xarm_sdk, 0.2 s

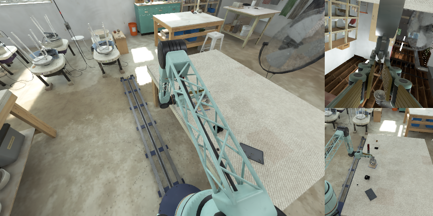R 817 44 186, 35 -91 22, 94 35 -4, 17. Base. Head 12 50. Camera 55 226 820, 63 13 -77, 21 -98 0
arm.set_servo_cartesian([816.9, 44.2, 186.1, -9.7, 77.3, -78.9])
arm.set_gripper_position(84)
base.move(0.0, 0.0, 0.0)
head.move(12.0, 50.1)

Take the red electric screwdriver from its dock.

arm.set_servo_cartesian([812.4, 55.5, 195.1, -9.7, 77.4, -79.0])
